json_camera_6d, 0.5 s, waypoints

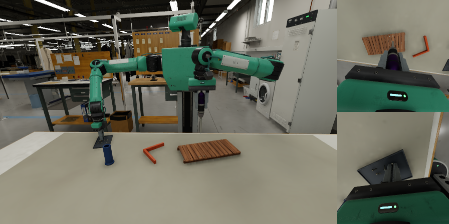R -433 169 1068, 4 94 33, 8 -34 94, 4. L 146 -29 731, 4 94 34, -99 1 10, 29. Base. Camera 515, -4 -94 -33
{"right": {"position": [-0.433, 0.169, 1.068], "rotation": [-0.996, 0.007, 0.088, 0.080, -0.335, 0.939], "gripper": 0.004}, "left": {"position": [0.146, -0.029, 0.731], "rotation": [-0.091, 0.338, -0.937, -0.995, 0.011, 0.101], "gripper": 0.029}, "base": [0.000, 0.000, 0.000]}

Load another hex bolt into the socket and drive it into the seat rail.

{"right": {"position": [-0.433, 0.169, 1.068], "rotation": [-0.996, 0.008, 0.088, 0.080, -0.337, 0.938], "gripper": 0.002}, "left": {"position": [0.146, -0.029, 0.731], "rotation": [-0.092, 0.338, -0.937, -0.995, 0.010, 0.101], "gripper": 0.000}, "base": [0.000, 0.000, 0.000]}
